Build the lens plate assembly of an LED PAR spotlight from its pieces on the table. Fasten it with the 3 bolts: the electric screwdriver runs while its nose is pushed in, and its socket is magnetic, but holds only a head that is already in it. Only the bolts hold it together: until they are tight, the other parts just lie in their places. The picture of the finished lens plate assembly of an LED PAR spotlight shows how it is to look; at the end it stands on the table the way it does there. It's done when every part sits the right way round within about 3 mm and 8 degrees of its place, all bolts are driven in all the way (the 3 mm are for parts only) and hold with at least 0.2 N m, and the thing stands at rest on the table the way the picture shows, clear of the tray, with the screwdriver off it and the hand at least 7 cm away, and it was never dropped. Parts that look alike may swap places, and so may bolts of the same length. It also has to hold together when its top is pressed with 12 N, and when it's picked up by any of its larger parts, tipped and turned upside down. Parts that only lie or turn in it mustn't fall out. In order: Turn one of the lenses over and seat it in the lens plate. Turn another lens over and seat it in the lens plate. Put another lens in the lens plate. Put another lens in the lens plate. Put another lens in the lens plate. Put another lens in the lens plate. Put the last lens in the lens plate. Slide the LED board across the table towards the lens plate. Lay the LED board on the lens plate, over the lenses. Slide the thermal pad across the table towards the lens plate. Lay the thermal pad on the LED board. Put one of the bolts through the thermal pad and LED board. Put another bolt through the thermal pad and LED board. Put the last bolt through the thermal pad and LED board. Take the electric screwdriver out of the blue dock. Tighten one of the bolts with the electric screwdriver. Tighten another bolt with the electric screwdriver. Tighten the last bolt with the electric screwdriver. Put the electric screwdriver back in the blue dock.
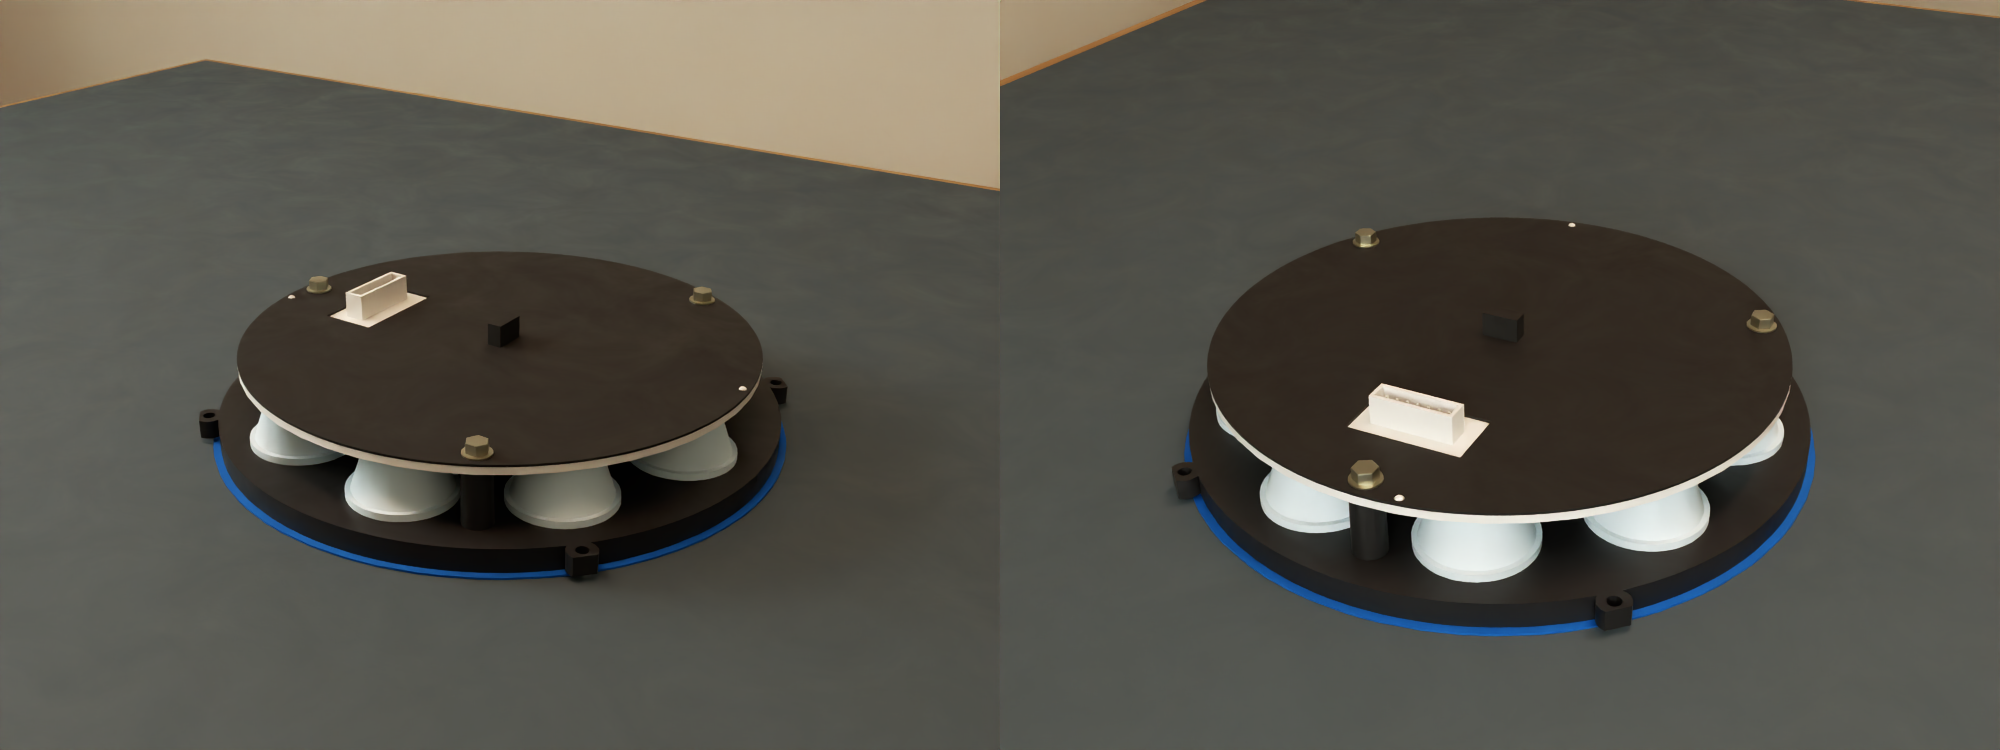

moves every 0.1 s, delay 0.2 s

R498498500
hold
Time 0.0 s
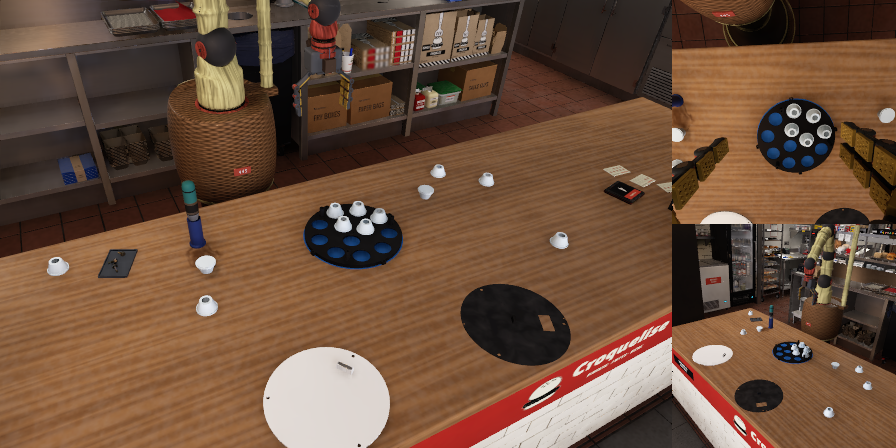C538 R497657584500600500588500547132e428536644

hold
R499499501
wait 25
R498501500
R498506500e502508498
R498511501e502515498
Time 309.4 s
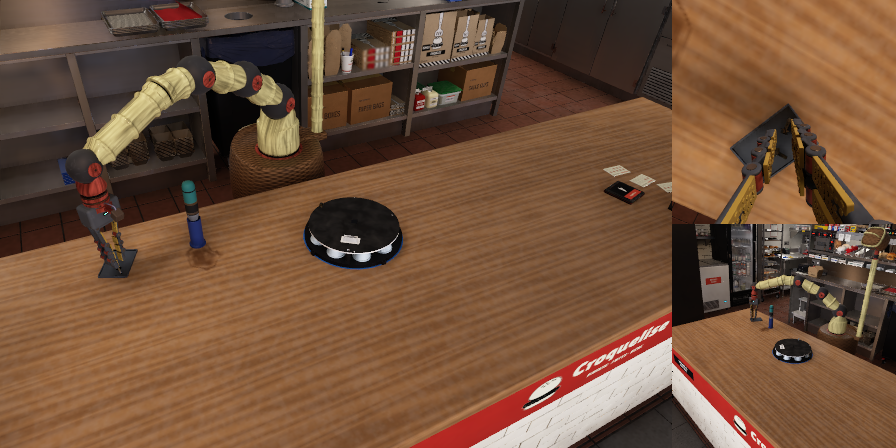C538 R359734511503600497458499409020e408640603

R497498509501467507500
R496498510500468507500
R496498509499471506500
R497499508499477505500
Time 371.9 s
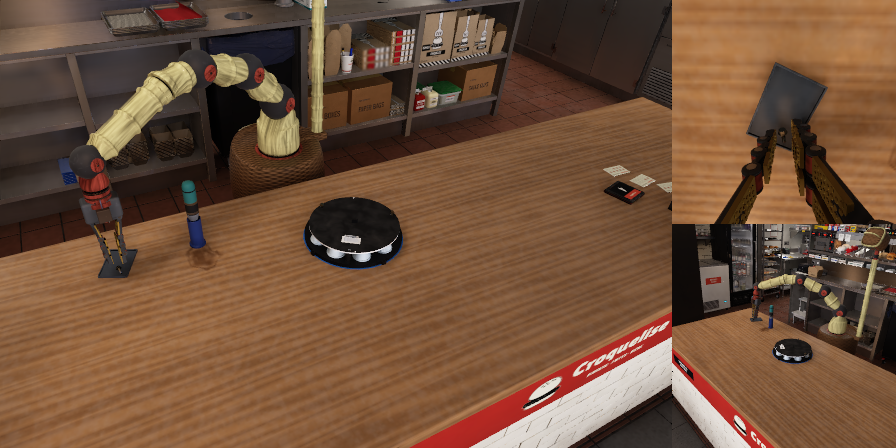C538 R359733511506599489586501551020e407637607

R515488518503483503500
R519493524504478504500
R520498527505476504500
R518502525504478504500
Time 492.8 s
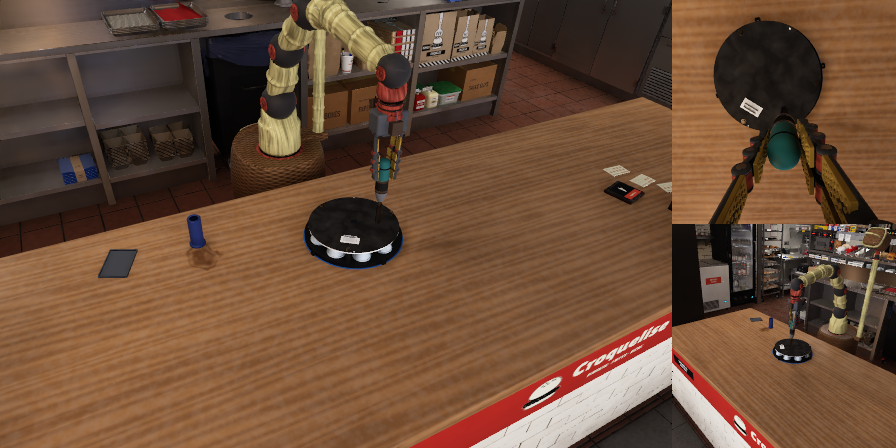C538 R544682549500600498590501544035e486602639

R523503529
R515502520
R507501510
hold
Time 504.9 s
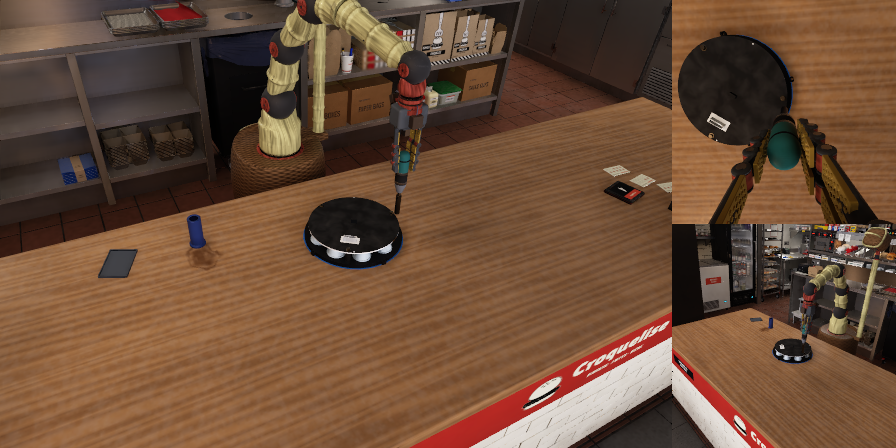C538 R554685563502600497590499544035e486599647

R483500515496500493500
R485501513497500494500
R488501510498500496500
R492501507499500498500
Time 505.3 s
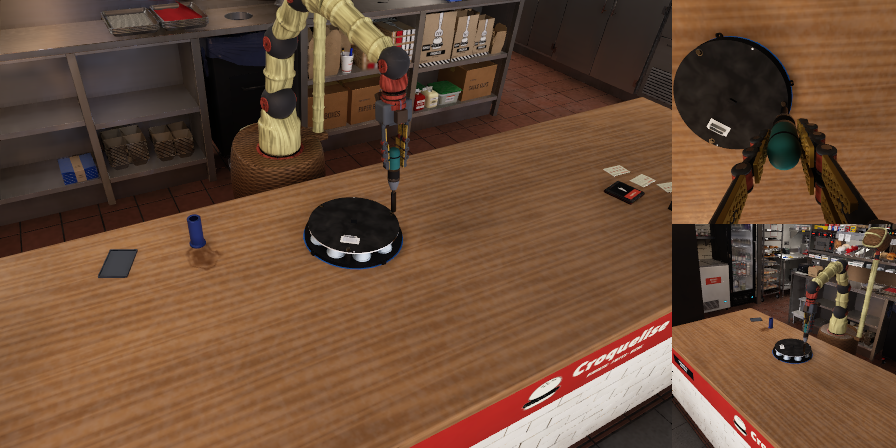C538 R548686569512599491589493544035e476594658

R496500503
R498499501
hold
R499498501500500499500
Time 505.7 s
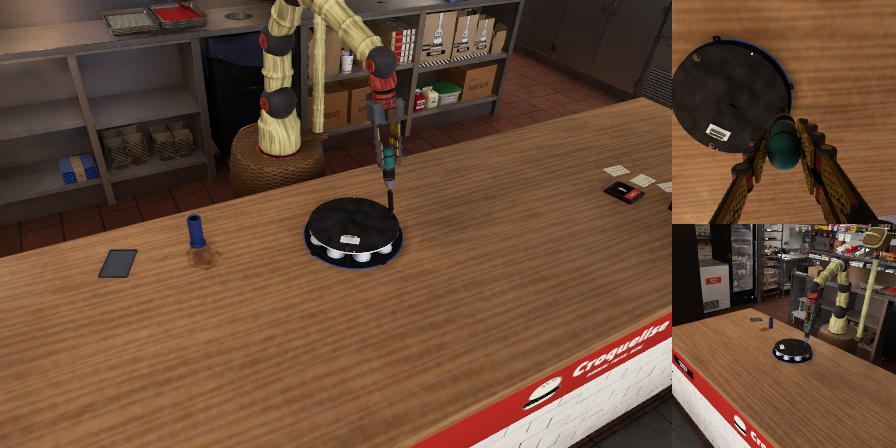C538 R546687571515598490589491544035e474593660

hold
hold
hold
hold
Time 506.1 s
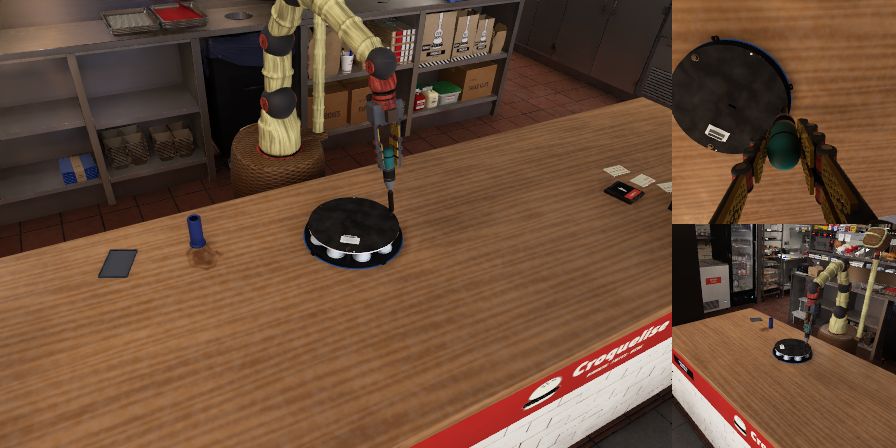C538 R546688571515598490589491544035e474593661

hold
R498498501
R498499501
R498501501
R499501500
hold
R499500500
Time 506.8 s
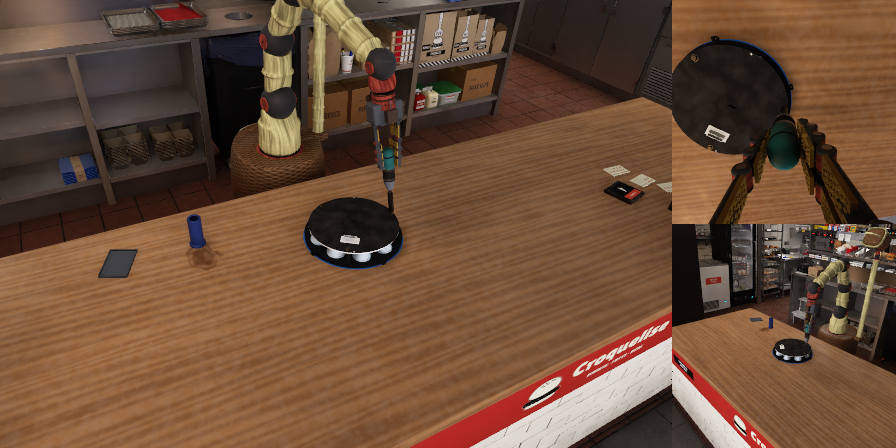C538 R546689572515598490589491544035e474593661

R499500500
R500500499
R501500500
R501501501
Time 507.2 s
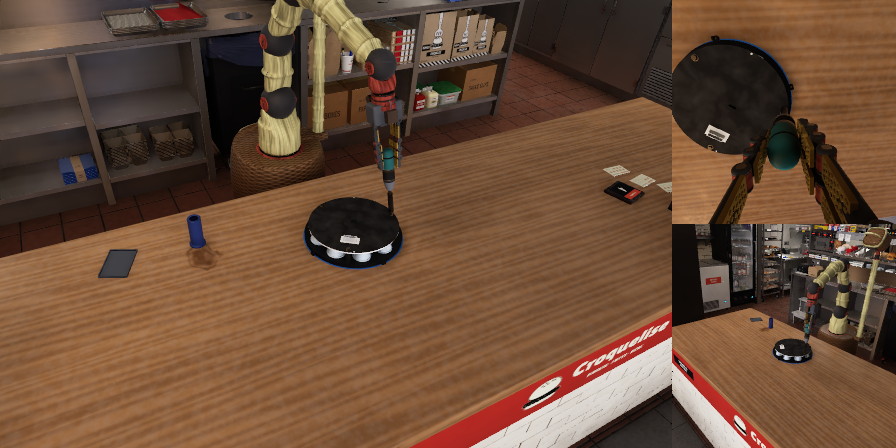C538 R546689571515598490589491544035e474593660

R500501503
hold
R498500503
R498501502
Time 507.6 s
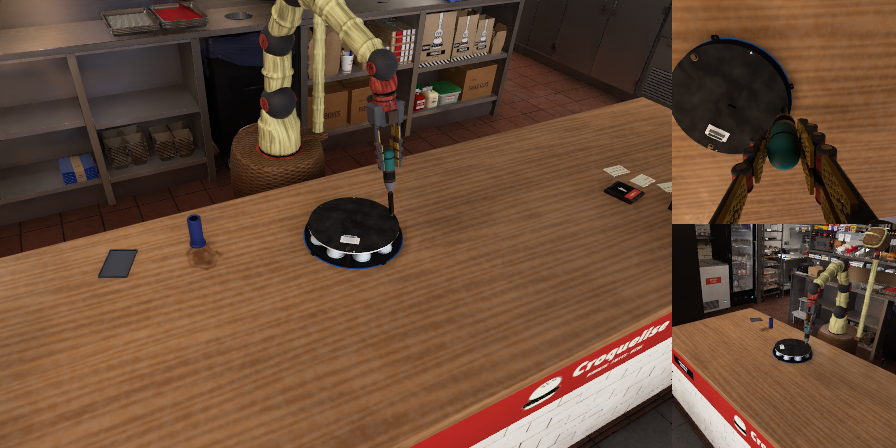C538 R546689572515598489589492544035e474593660

R498502501
R499502500
R501502499501500500500
R503502499502500502500
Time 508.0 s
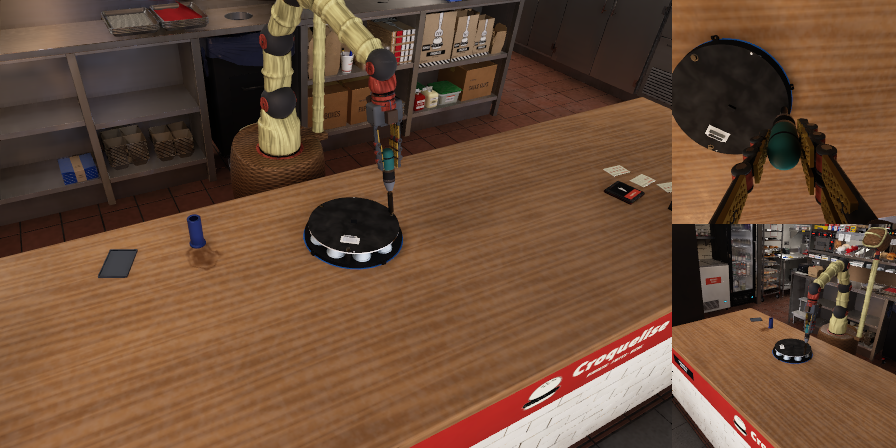C538 R546689572515598489589491544035e474593661

R504501499502500502500
R504499498502500502500
R503497499502500502500
R504498498502500502500
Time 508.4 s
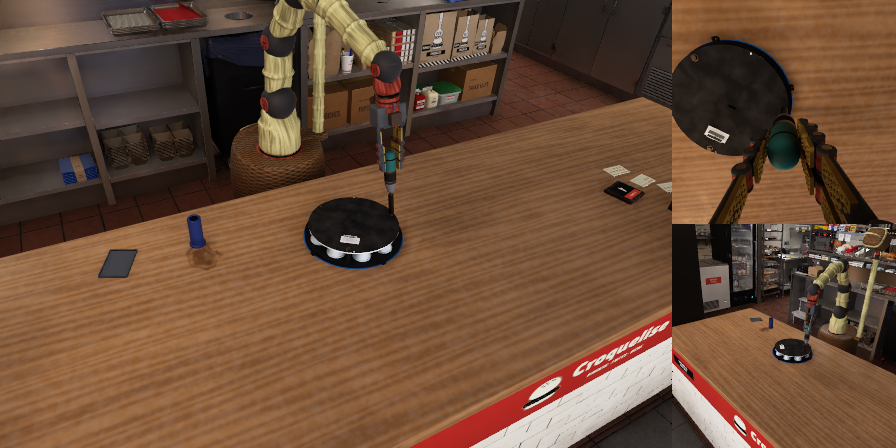C538 R548690571511599491590494544035e477594657

R504498498502500502500
R504498498502500502500
R503498498502500502500
R503498498502500502500
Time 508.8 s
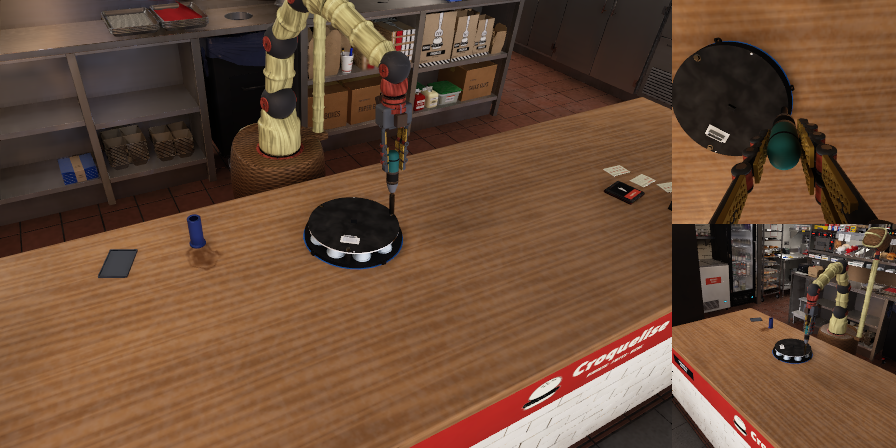C538 R550689569506600494590497544035e481596654

R503498498502500502500
R504499497502499502500
R504499497502499502500
R503499498501500502500
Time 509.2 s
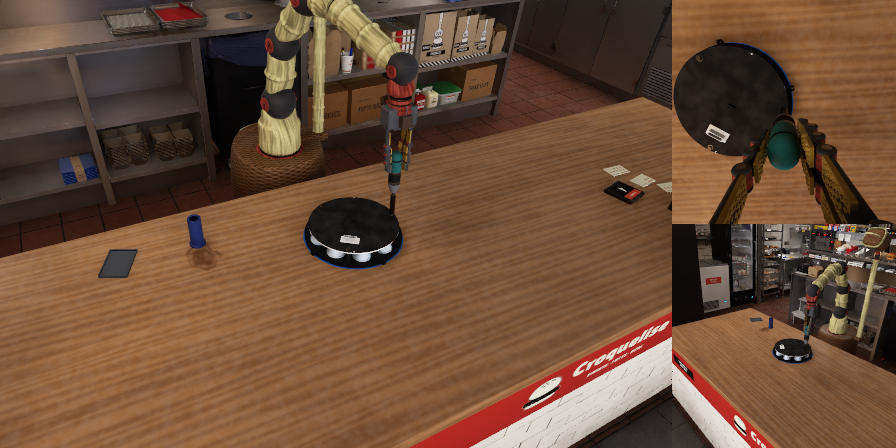C538 R552689568503600497590499544035e484598651

R502500499501500501500
R501501500
R500502500500500500500
R499501501
